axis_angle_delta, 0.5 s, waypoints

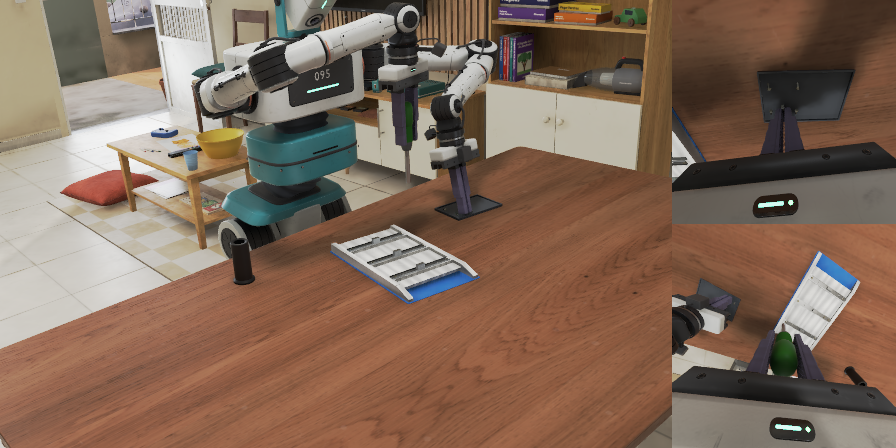R 421 11 258, 1 0 -100, 21 -98 0, 35. L 405 222 18, 23 0 -97, 1 100 0, 4. Base. Camera 1553 -1097 722, -73 57 -39, 64 77 -7

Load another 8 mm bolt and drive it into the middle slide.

right position: 0.0 -0.1 0.1; rotation: 0.79 -0.45 -0.41 0.2; gripper: 0.0
left position: 0.3 0.0 0.0; rotation: 0.01 1.00 0.00 11.8; gripper: 1.4
base: 0.0 0.0 0.0
